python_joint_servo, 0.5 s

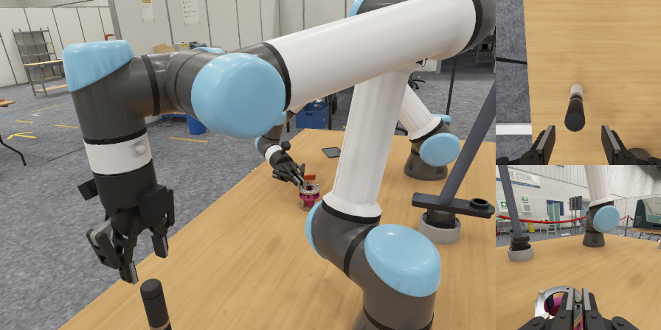R joints 12 39 94 59 39 12, 422 -19 91, -75 63 -18, 64 77 1, 8. L joints -57 -14 112 98 90 -57, 386 667 283, 1 0 -100, 0 -100 0, 56. Camera 34 938 586, 48 -79 -38, -87 -49 -8
right.servo_j([0.201, 0.676, 1.637, 1.024, 0.687, 0.217])
right.gripper.move(0.008)
left.servo_j([-0.991, -0.249, 1.953, 1.710, 1.567, -0.991])
left.gripper.move(0.056)

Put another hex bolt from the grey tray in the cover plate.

right.servo_j([0.201, 0.680, 1.636, 1.024, 0.688, 0.214])
right.gripper.move(0.023)
